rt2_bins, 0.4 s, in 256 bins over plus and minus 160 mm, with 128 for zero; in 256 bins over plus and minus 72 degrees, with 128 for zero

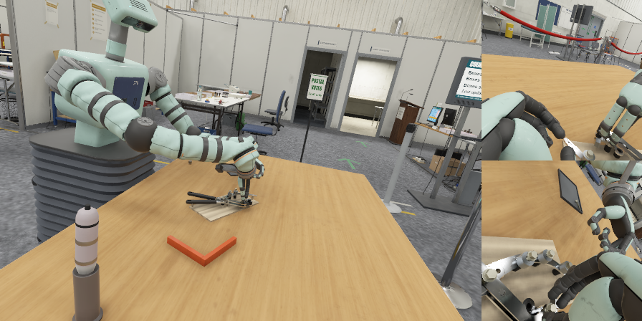R 620 -79 45, 11 -2 -99, 0 100 -2, 13, tips 12 27 104, 20 52 105, 6 52 105. L 615 40 74, -22 -84 -50, -97 25 0, 4, tips 14 -27 91, 15 -52 92, 5 -36 62. Base. Camera 739 -944 449, -16 94 -30, 97 21 14

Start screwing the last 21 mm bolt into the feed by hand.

0 128 128 128 128 128 128 242 128 130 128 128 124 128 128 125 128 128 128 128 128 128 128 241 128 128 128 128 128 128 128 128 128 128 128 128
